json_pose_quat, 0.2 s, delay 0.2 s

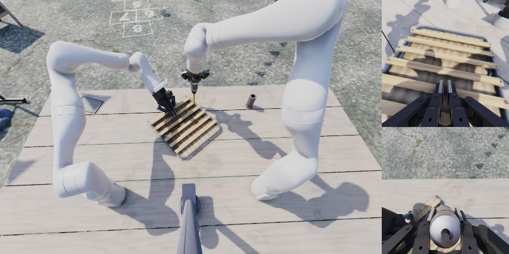R 565 -48 205, 43 0 -90, -1 -100 0, 37. L 476 74 51, -53 -53 -67, -76 65 8, 7. Camera -92 -3 811, 52 -2 -85, -4 -100 0
{"right": {"position": [0.565, -0.048, 0.205], "rotation": [0.000, 0.975, -0.004, 0.220], "gripper": 0.037}, "left": {"position": [0.476, 0.074, 0.051], "rotation": [0.385, 0.397, -0.822, 0.134], "gripper": 0.007}}

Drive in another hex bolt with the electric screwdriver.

{"right": {"position": [0.561, -0.046, 0.205], "rotation": [0.001, 0.975, -0.004, 0.222], "gripper": 0.028}, "left": {"gripper": 0.008}}
